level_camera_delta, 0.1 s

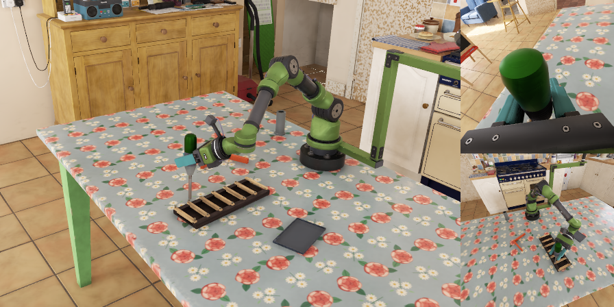R -128 650 1307, -82 44 35, 42 5 91, 42. Camera 814, 1 43 90, 100 -2 0

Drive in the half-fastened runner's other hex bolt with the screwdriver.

R500499500500500500490
